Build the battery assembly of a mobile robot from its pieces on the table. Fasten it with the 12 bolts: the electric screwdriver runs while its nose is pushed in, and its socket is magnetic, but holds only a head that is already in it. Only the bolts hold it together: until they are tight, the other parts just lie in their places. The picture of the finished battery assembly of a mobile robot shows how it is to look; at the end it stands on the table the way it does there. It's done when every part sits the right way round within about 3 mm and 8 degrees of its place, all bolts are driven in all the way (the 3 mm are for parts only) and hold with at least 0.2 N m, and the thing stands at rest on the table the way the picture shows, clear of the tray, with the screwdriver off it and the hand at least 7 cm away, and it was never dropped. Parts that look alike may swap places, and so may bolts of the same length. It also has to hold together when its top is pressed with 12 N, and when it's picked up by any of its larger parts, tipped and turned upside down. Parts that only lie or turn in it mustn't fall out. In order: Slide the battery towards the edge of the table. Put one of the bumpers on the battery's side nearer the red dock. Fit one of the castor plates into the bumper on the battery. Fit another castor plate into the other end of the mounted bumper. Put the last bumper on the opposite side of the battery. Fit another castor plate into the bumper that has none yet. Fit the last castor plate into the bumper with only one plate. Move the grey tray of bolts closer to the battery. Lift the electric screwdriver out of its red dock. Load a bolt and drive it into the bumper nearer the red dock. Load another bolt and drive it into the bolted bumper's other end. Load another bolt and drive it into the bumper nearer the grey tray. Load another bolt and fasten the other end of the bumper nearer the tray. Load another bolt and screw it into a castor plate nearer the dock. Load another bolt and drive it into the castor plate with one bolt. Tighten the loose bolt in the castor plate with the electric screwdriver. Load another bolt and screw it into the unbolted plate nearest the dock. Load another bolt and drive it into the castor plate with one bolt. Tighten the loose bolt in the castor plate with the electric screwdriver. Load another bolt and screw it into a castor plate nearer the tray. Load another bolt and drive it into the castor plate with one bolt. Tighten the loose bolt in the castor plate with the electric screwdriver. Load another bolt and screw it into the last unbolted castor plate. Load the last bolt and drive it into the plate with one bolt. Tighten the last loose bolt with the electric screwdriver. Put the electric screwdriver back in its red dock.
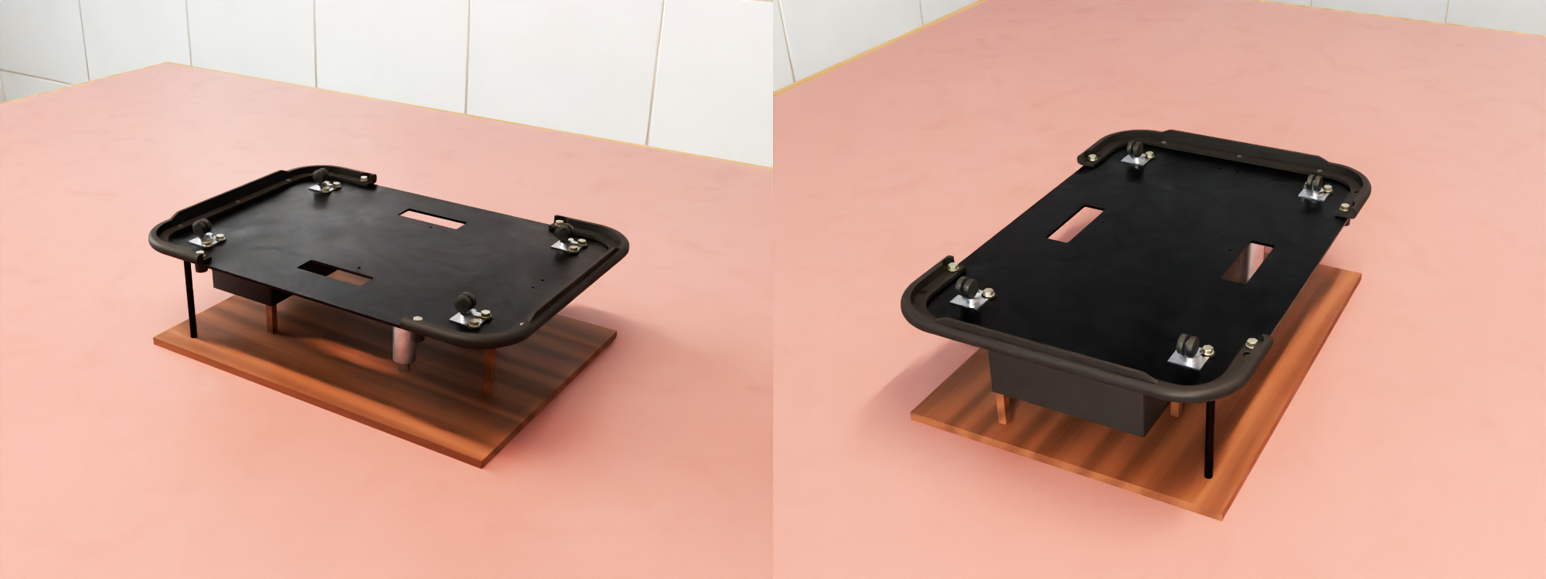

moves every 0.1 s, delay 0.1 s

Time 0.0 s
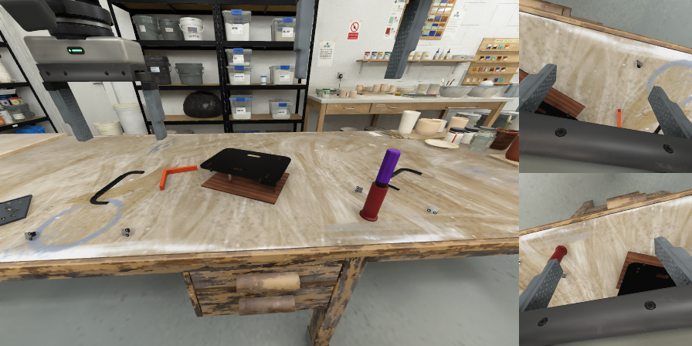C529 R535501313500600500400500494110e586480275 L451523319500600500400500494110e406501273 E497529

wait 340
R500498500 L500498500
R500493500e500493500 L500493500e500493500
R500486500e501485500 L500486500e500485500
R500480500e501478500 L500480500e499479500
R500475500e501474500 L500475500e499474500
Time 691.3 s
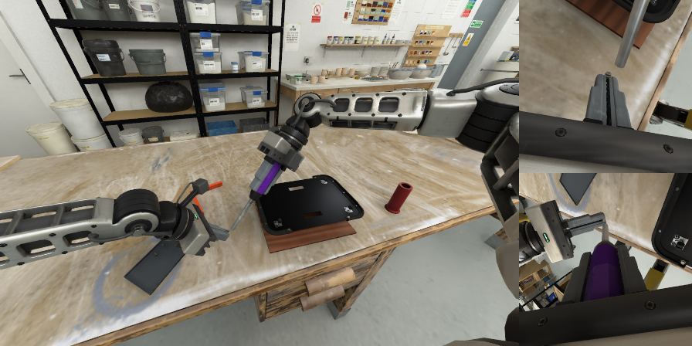C535 R506571331446575462561566544029e595520312 L485598319551578536558500418002e398540259 E480535

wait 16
R499500501
R495502503
R493503503
R494503501
R496502499
R497502499e498498501
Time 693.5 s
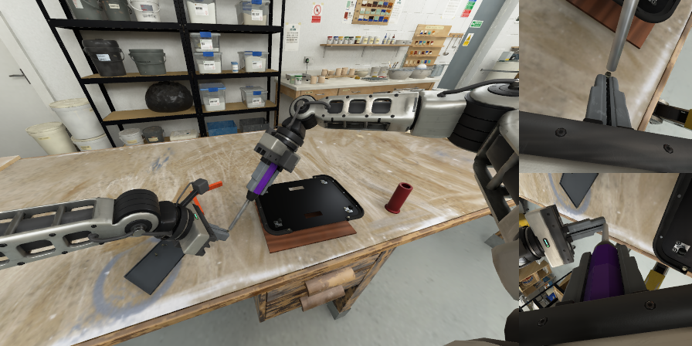C535 R503572332446575462561566544029e592521313 L485598319551578536558500418002e399540259 E480535

R497503498
R497504498
R497505497 L501499500
R496505497
R496505497
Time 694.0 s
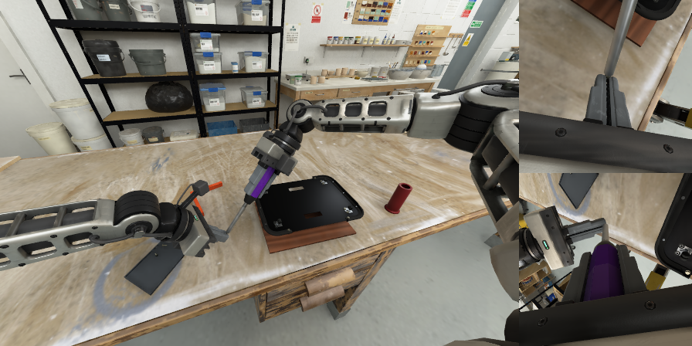C535 R502574331447576462562565544029e592521314 L484599319550579536558500418002e399541259 E480535

R497504497
hold
hold
R498503499
hold
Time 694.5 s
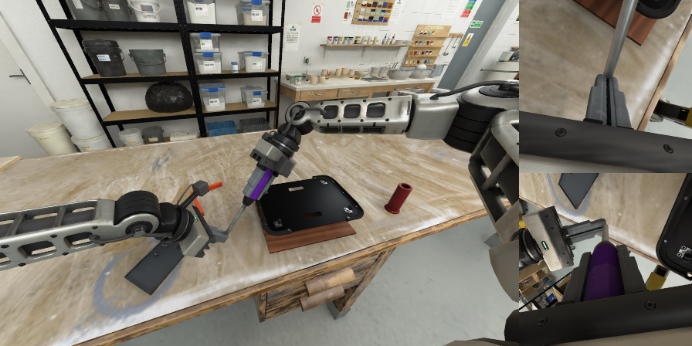C535 R501575330446576462561565544029e591521314 L484599319550579535558500418002e399541259 E480535

R500502500
R502498500
R502497501
R501498500
hold
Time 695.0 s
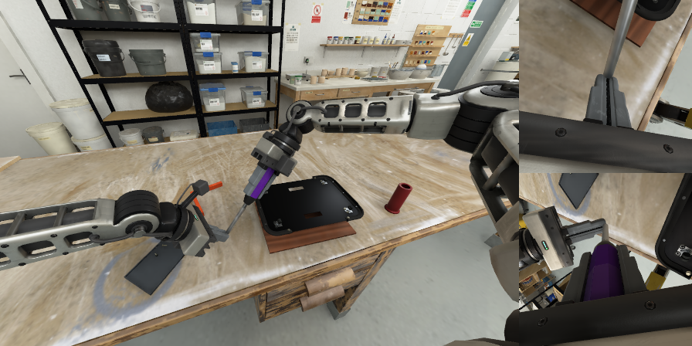C535 R502574331446576462561566544029e592521313 L485598319551578536558500418002e399541259 E480535

hold
hold
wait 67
L501499500501500499515
L501499500501500499513
L499501500500500500500
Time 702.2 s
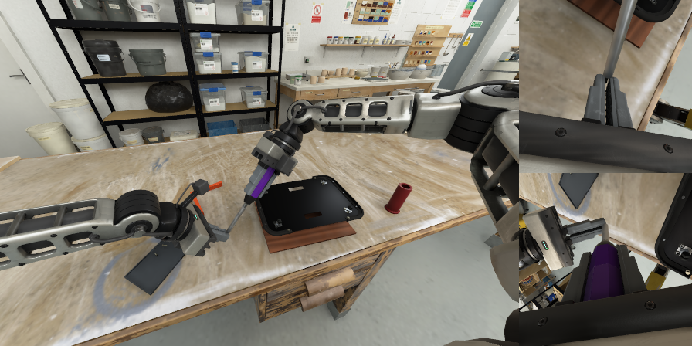C535 R502574331446576462561566544029e592521313 L485598319551577537557501418017e398541259 E480535

L499501500
R502496502
R508489505
R512483506501500498500 L496499497
R511482503505500493500 L487495490499499500500
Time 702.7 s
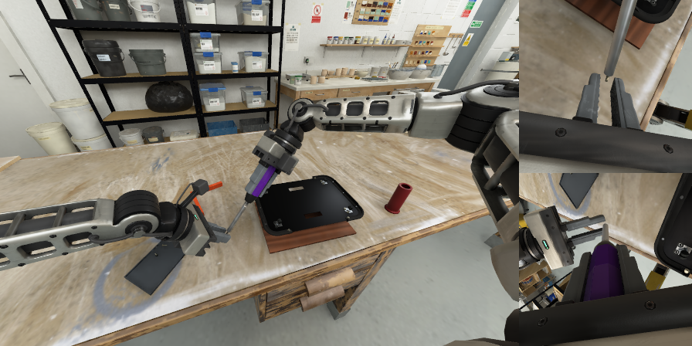C535 R504572332447576462562565544029e593520312 L485598319551578536557500418015e398541259 E480535

R509483499509500488500 L480493489498495501500
R507485495510500486500e496475494 L481497495497489501500
R507487495509500486500 L486502501496484501500
R508488496509500486500 L488504504495482502500
R509490496510500487500 L488504504495481502500e502498503
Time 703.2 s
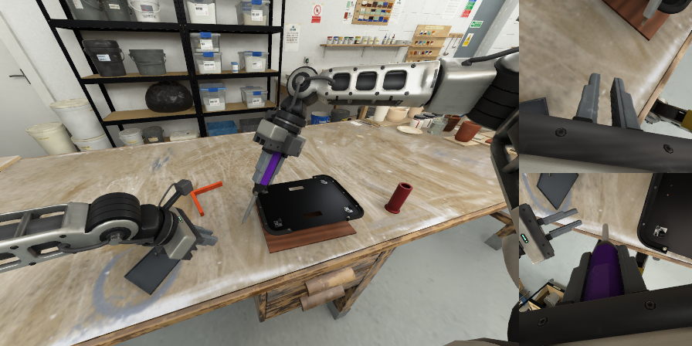C535 R509563331466591476574542552029e591508310 L476597316543580541572497430015e394539254 E480535

R511493495510500487500 L489504504495481501500
R513497495509500486500 L489504504495482501500
R514502496509500486500 L489505504495482502500
R514504496509500487500 L489505504495482502500
R512504497507500490500 L488505504496481502500
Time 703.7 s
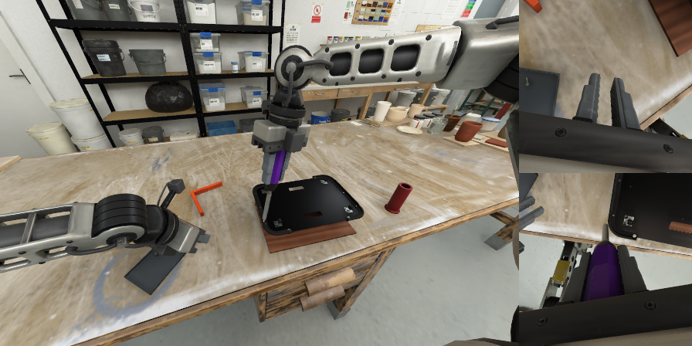C535 R516562328491599494581511557029e588500307 L470599319525586545591494460015e396540257 E480535

R509503498505500493500 L488505503496481502500
L489505502495482502500e506498508
Re498496498 L489505502495482501500
L489504503495482501500
L489504503495482502500
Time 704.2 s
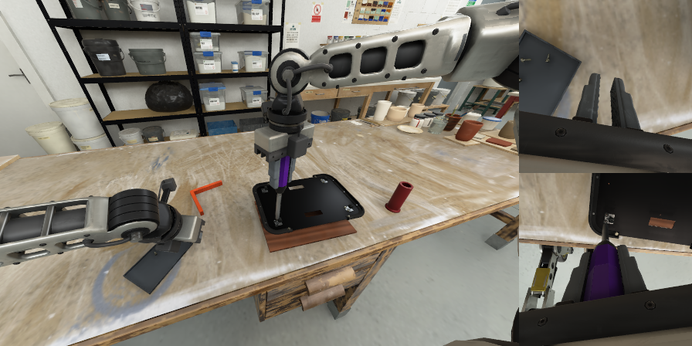C535 R519563328499600500582501558029e587497306 L464601320507590543600495494015e399539260 E480535

L489505502495482502500
L489505502495482501500
L488505502495482501500
L489505502495481500500
L490504502496481499500
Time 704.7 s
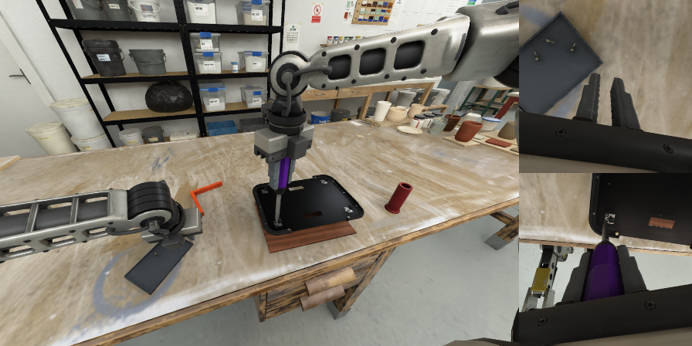C535 R519563328499600500582501558029e587497306 L457605322491594533594498533015e403541264 E480535

L491504502497482498500
L490504501497482497500
L490504501497482496500
L491505502497482496500
L491505502497482496500
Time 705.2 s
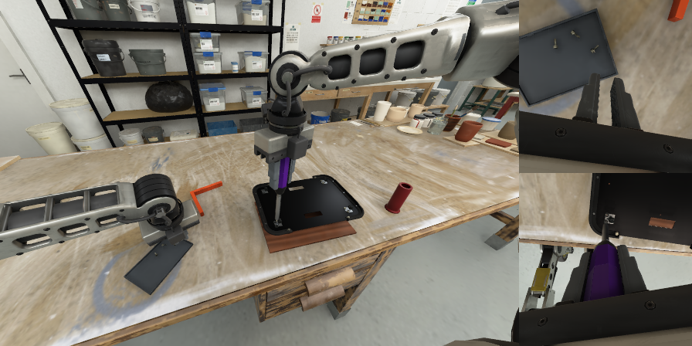C535 R519563328499600500582501558029e587497306 L452607322487596524580496560015e404544264 E480535

L491504502497482496500
L491504502498482496500
L492504502498482496500
L491504502497482495500
L491504502497482495500
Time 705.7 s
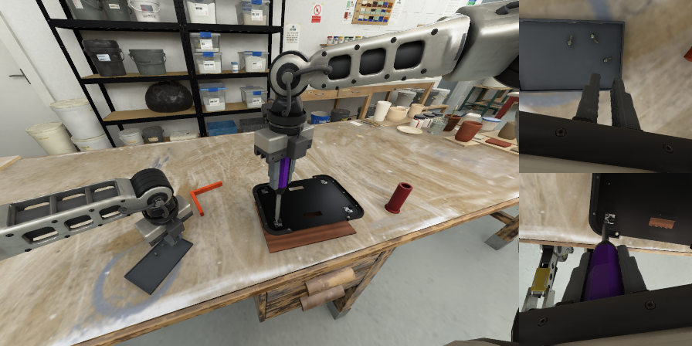C535 R519563328499600500582501558029e587497306 L447609324488598514554494584015e404546264 E480535

L492504502497482496500
L492504502498482496500
L492504503498482496500
L491504503497482496500
L492505502497482496500e500501500
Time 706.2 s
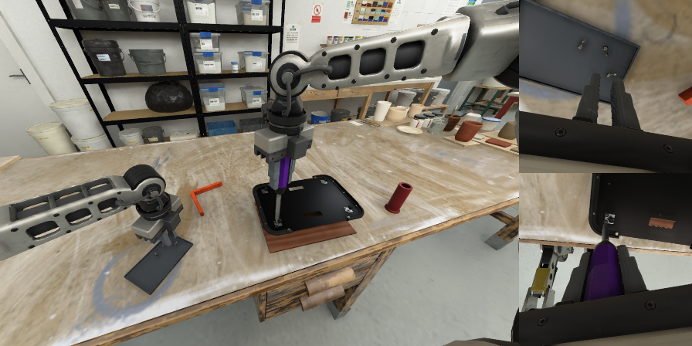C535 R519563328499600500582501558029e587497306 L443611325493600506521496598015e404549264 E480535

L493504502498482496500
L493503502498483496500
L493503501498486496500
L495503501499490497500
L498501501499495499500
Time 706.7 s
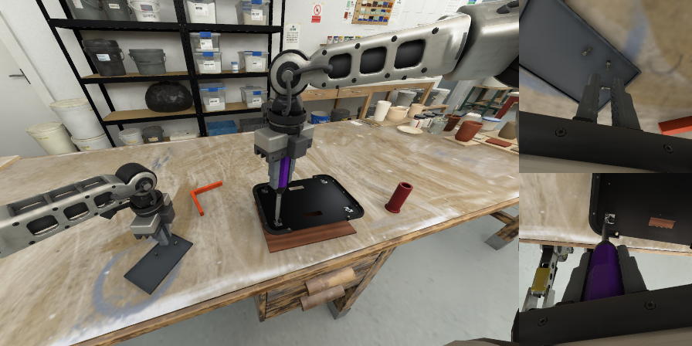C535 R519563328499600500582501558029e587497306 L439613326500600500489500599015e404550263 E480535

hold
hold
hold
hold
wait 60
L500501500500500500494
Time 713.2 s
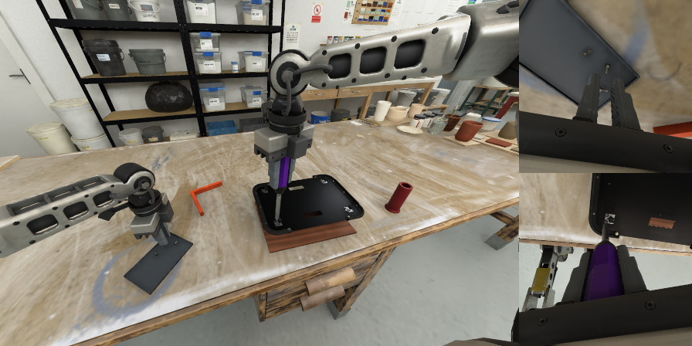C535 R519563328499600500582501558029e587497306 L439613326500600500488500599015e404550263 E480535

R500502500 L500506500500497500500
R501506501 L500513500500494500500
R501509501 L500515500500495500500
R500509500 L499512500
R500506499 L499507500
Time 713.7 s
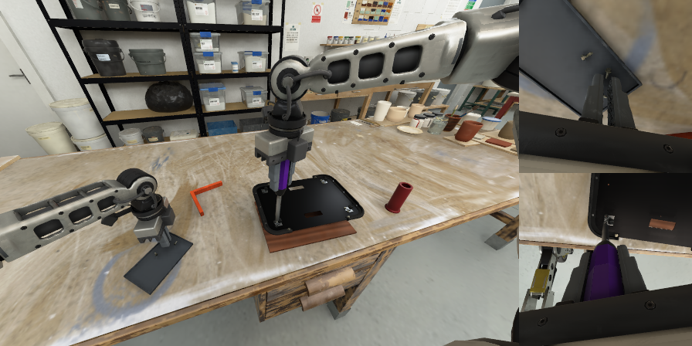C535 R519566328499600500582501558029e587498307 L439618326500600500482501598007e405552263 E480535

R500503500 L500503500501500500493
R500502500
R500502500 L501502500500500500500
R500502500
hold
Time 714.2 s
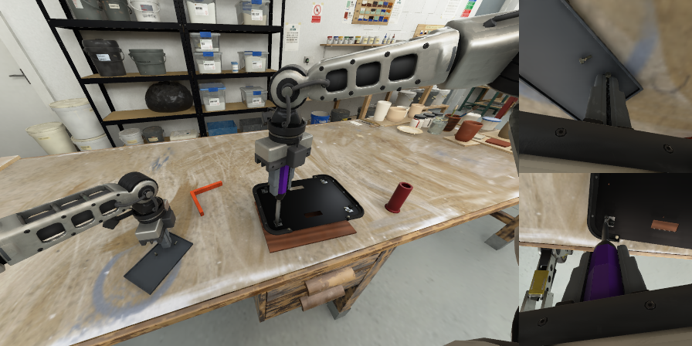C535 R519568328499600500582501558029e587499307 L438619326500600500482500598002e405553263 E480535

R500501500
hold
hold
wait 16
L500495499
R500499499 L501483499500501500500
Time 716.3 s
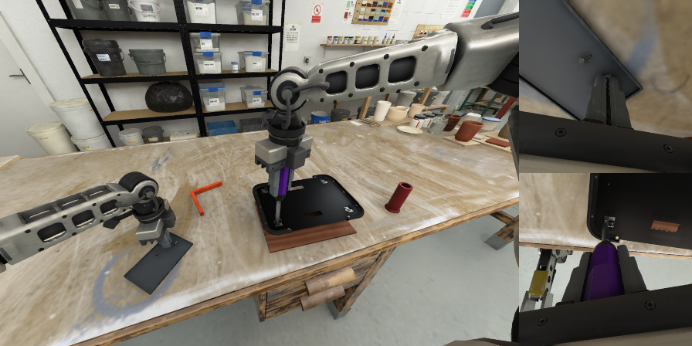C535 R519569328499600500582501558029e587499308 L439619326500600500482500598002e405552263 E480535

L503477500501506501500
L506484499501512503500
R499500500 L508493499502516504500
L509496498502518504500
R500500499 L509497498502518504500
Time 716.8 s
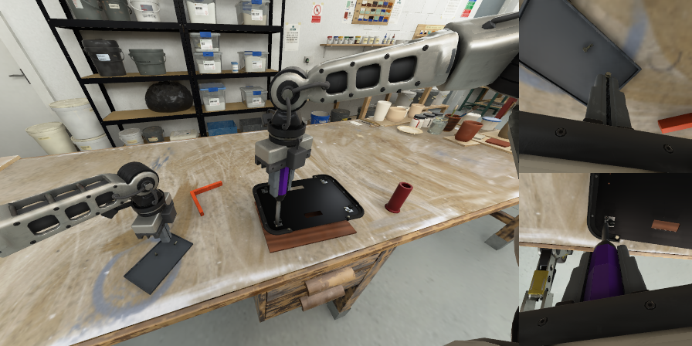C535 R519569328499600500582501558029e587499308 L441612326496600503501497600002e405548264 E480535

R501500499 L509497499502518505500
L509497499502518504500
R499500500 L509497498503518504500
R499500500 L509496498503517504500
L509496499502517504500
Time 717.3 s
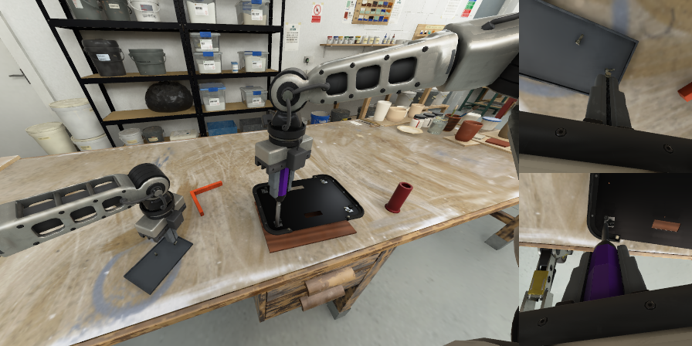C535 R519569328499600500582501558029e587499308 L446610325490599510535494593002e405547265 E480535

R501500500 L509497499502518504500
R501500500 L509497499503518504500
R501500500 L509496499503517504500
R500501500 L509497499502517505500
R500502500500500499500 L510497499502518505500
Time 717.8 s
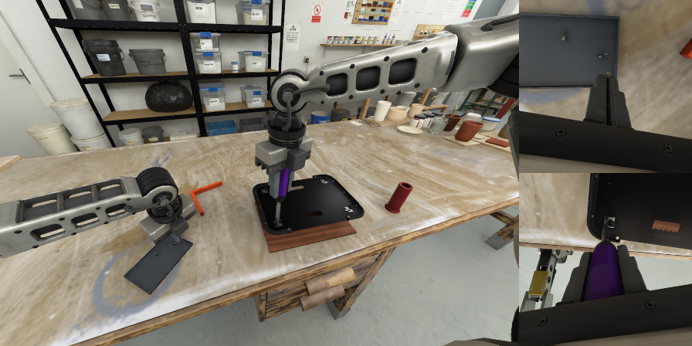C535 R519569328499600500582501558029e587500308 L451608324487597519565494576002e406545266 E480535

R500504500 L510497500502518504500e502493502
R500505500 L510497499502518504500
R501505500 L511497499503518504500
L511497499503518503500
R501504500 L510496500503518502500
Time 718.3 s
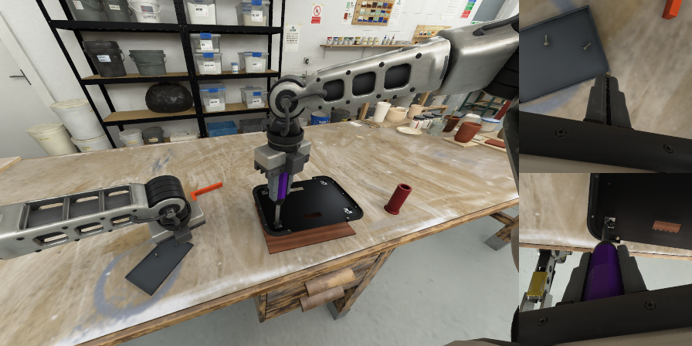C535 R519571328499600500582500558029e587500308 L457608324487595528587498549002e407543267 E480535

L510497500503517502500
L511497499504517501500
L512496499504518499500
L512496500505518499500
L512496500505518499500
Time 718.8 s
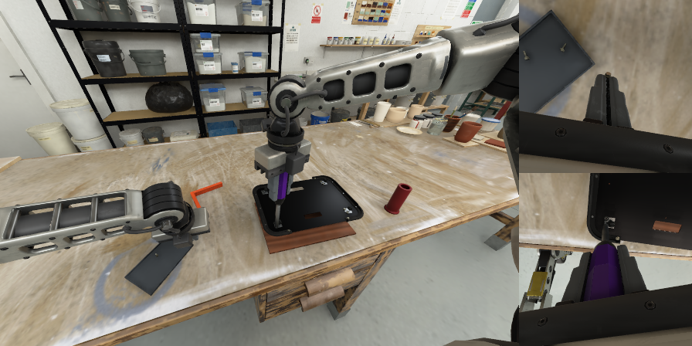C535 R519571328500600500582500558029e587500308 L463605323496592538598497518002e404542265 E480535

L512497498505518498500
L512497498505517498500
L512497498504517498500e495496496
L513496499504518499500
L512496499505518499500
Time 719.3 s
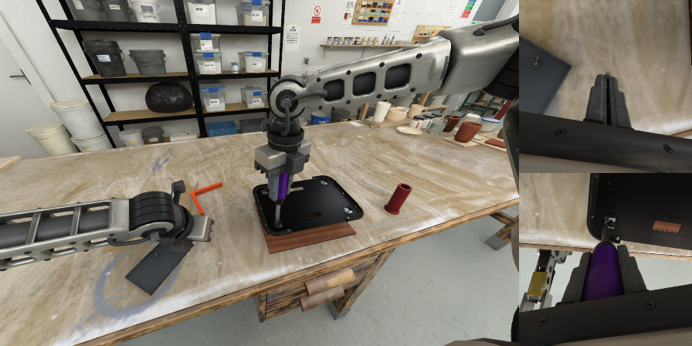C535 R519571328500600500582500558029e587500308 L470603323513589545598494484002e401540263 E480535

L512496498505518498500
L512497497504518498500
R501501500 L512496498504517498500
R501497500 L512496498505517498500
R501495500 L512496498505518499500
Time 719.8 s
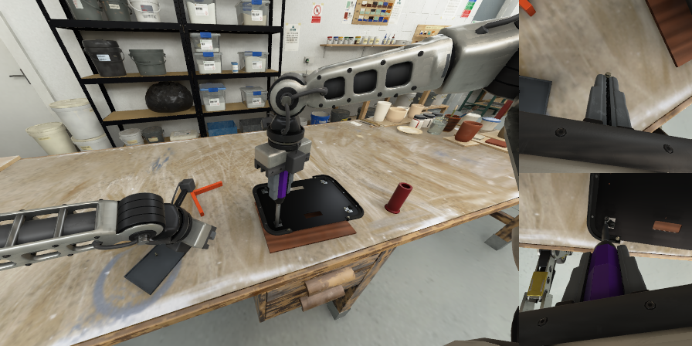C535 R519570328499600500582500558029e587500308 L477600321532583545585495448002e399541260 E480535

R500494500 L512497497504518499500
R500492500 L512496497505518498500e499495500
R500492500e500496498 L512496497505518498500
R501489499 L511496497504516499500e501497500
R501484498e502491497 L509497497503513499500
